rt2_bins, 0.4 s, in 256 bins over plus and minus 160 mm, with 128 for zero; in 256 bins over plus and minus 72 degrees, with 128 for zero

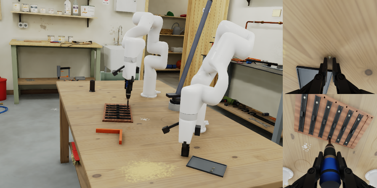R 354 18 173, 0 -1 -100, 5 -100 1, 31. L 277 596 29, -3 3 -100, -61 -79 0, 11. Camera 874 1490 560, -37 -89 -27, -93 36 7

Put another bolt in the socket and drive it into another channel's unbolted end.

0 128 128 128 128 128 128 255 128 129 124 128 128 122 223
